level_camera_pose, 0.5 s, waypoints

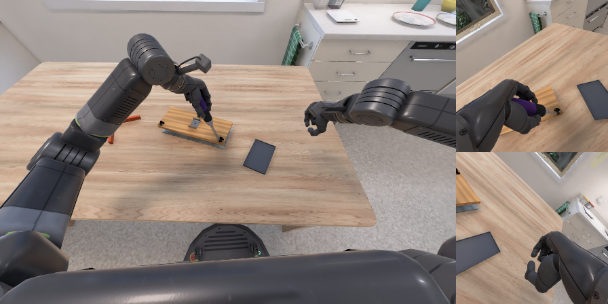R 274 398 344, 0 100 -1, -6 1 100, 1, tips 17 35 106, 18 59 107, 6 43 74, -10 40 66, -21 39 60. L -78 361 392, 21 97 -16, -20 -11 -97, 23, tips 15 -27 124, 24 -64 125, 5 -65 125, -10 -41 59, -22 -42 51. Base. Head -3 53. Camera 560, 0 84 54, 100 0 0
R568599336500600499494501600001t500500500i500500500m500500500r500500500l500500500 L481590348521597484480489403023t500500500i500500500m500500500r500500500l500500500 B500500500 E500500

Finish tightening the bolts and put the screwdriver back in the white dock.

Rm500500499 L476590350531593481478487403008t502477492i498511496m500511496r500500499
